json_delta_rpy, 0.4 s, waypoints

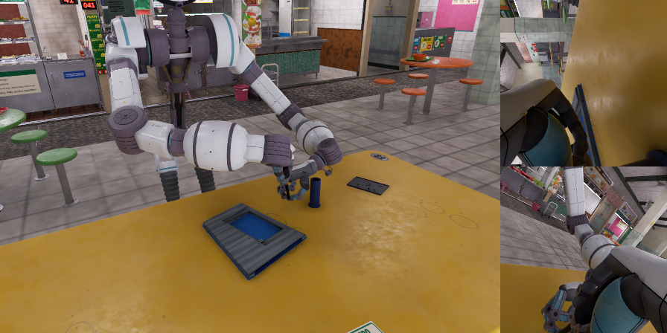R 605 188 936, -26 26 -93, -66 65 37, 24, tips 21 30 153, 35 72 154, 8 77 153. L 578 230 807, 59 -59 -55, 71 71 0, 0, tips 25 -50 133, 28 -66 135, 9 -56 80. Base. Camera 1529 -368 1458, -83 38 -42, 43 90 -3

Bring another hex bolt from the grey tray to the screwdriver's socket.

{"right": {"position": {"x": 1.5, "y": 0.7, "z": 0.6}, "rotation": {"roll": -0.1, "pitch": -0.1, "yaw": 0.0}, "grip": 0.07, "thumb": {"thumb_x": 4.0, "thumb_y": 32.9, "thumb_z": -10.6}, "index": {"index_x": -3.1, "index_y": -14.0, "index_z": -5.1}, "middle": {"middle_x": -0.9, "middle_y": -15.3, "middle_z": -6.8}}, "left": {"position": {"x": 0.1, "y": -0.7, "z": -0.4}, "thumb": {"thumb_x": 0.2, "thumb_y": -2.8, "thumb_z": -1.6}, "index": {"index_x": 0.7, "index_y": 3.1, "index_z": -1.9}, "middle": {"middle_x": 0.0, "middle_y": 0.0, "middle_z": -0.5}}, "base": {"forward": 0.1, "left": 0.0, "turn_left": 0.0}}
